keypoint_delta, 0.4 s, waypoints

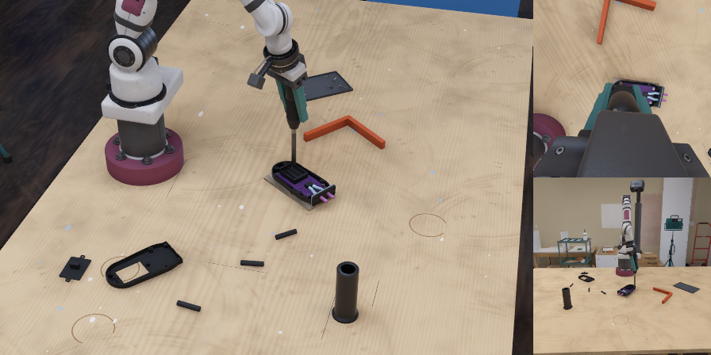R 52 1002 1547, 19 96 18, 68 0 -73, 32. Camera 1160, -1 60 80, 100 1 0

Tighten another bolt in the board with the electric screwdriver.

R501496501522500476479500522
